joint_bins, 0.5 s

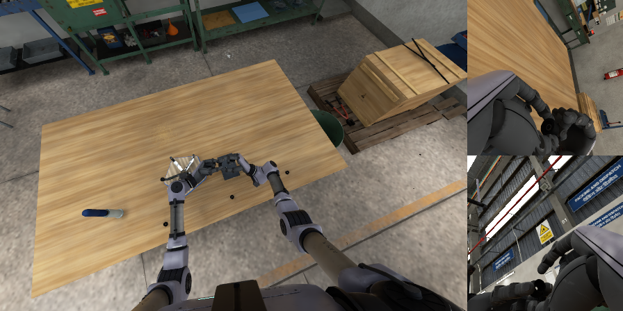R joints 15 -1 47 125 -81 -79, 453 17 174, -1 100 0, 67 0 74, 22, tips 15 21 124, 23 72 125, 5 44 74, -11 40 66, -27 38 59. L joints -6 -3 98 68 -58 32, 448 32 171, 0 -100 0, -91 0 42, 4, tips 15 -34 124, 22 -62 125, 5 -44 65, -12 -42 58, -28 -39 53. Torso joints 563. Base. Camera 215 -7 890, 36 -4 -93, -12 -99 0

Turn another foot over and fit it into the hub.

120 139 145 131 133 138 57 128 128 128 128 128 128 128 128 128 128 128 128 128 128 128 132 142 125 140 123 116 0 129 128 128 128 128 128 128 128 128 128 128 128 128 128 128 128 128 128 128
